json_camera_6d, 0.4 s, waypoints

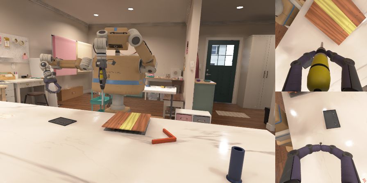R -604 14 1217, 44 87 -21, -59 11 -80, 0, tips 0 -8 130, 0 6 130. L -215 -49 1014, -1 98 19, 51 17 -85, 25, tips 0 21 145, 0 -20 146. Base. Camera 378, 4 -99 -16
{"right": {"position": [-0.604, 0.014, 1.217], "rotation": [0.678, -0.478, -0.558, -0.585, 0.108, -0.804], "gripper": 0.000, "thumb": [0.000, -0.008, 0.130], "index": [0.000, 0.006, 0.130]}, "left": {"position": [-0.215, -0.049, 1.014], "rotation": [0.862, -0.093, 0.498, 0.507, 0.168, -0.845], "gripper": 0.025, "thumb": [0.000, 0.021, 0.145], "index": [0.000, -0.020, 0.146]}, "base": [0.000, 0.000, 0.000]}

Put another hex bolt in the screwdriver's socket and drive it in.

{"right": {"position": [-0.469, 0.061, 1.161], "rotation": [0.476, -0.794, -0.379, -0.476, 0.129, -0.870], "gripper": 0.000, "thumb": [0.000, -0.005, 0.128], "index": [0.000, 0.002, 0.127]}, "left": {"position": [-0.215, -0.050, 1.014], "rotation": [0.862, -0.093, 0.498, 0.507, 0.167, -0.846], "gripper": 0.010, "thumb": [0.000, -0.001, 0.135], "index": [0.000, 0.013, 0.130]}, "base": [0.000, 0.000, 0.000]}
